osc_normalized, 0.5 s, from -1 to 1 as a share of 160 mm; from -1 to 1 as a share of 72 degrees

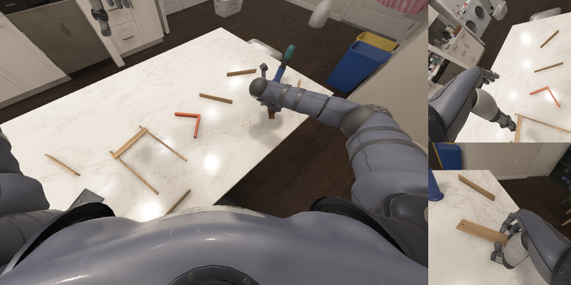R 602 -290 49, 37 -4 -93, -12 -99 -1, 12, tips 17 28 107, 18 65 108, 6 45 62, -10 43 56, -22 42 51. L 477 187 464, 0 0 -100, -100 0 0, 96, tips 15 12 123, 21 -106 124, 4 -106 125, -13 -107 122, -28 -104 102. Base. Camera 114 -1 594, 47 -1 -89, -2 -100 0

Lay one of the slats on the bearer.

[-0.002, -0.001, 0.041, 0.000, 0.000, 0.000, 1.00, 0.000, 0.000, 0.000, 0.000, 0.000, 0.000, 0.000, 0.000, 0.000, 0.000, 0.000, 0.000, 0.000, 0.000, 0.000, 0.000, 0.000, 0.000, 0.000, 0.000, 0.000, -1.00, 0.000, 0.000, 0.000, 0.000, 0.000, 0.000, 0.000, 0.000, 0.000, 0.000, 0.000, 0.000, 0.000, 0.000, 0.000, 0.000, 0.000, 0.000]
